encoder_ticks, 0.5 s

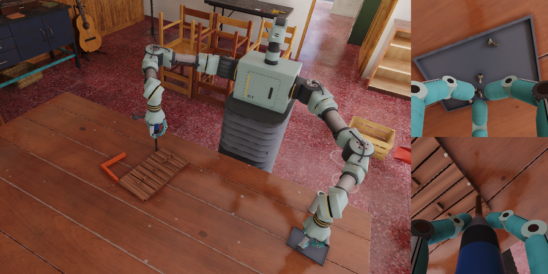R joints 105 65 -112 108 -117 98 -5, 445 -386 133, -1 -1 -100, -96 -27 1, 21, tips 0 -18 146, 16 8 146, -17 8 146. L joints 79 47 -91 63 -121 94 81, 579 416 32, 0 0 -100, -5 100 0, 14, tips 0 15 132, 13 -8 133, -12 -7 132. Torso joints 314. Base. Camera 1290 244 997, -71 -30 -64, -45 89 8
3246,2793,777,3272,718,3163,1994,21,0,-18,146,16,8,146,-17,8,146,2948,2586,1014,2767,674,3116,2969,14,0,15,132,13,-8,133,-12,-7,132,314,0,0,2048

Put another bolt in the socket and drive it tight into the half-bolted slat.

3238,2792,777,3271,717,3156,1997,6,-2,0,136,-11,-6,126,13,-6,125,2948,2586,1014,2767,673,3116,2969,14,0,15,132,13,-7,132,-12,-7,132,314,0,0,2048
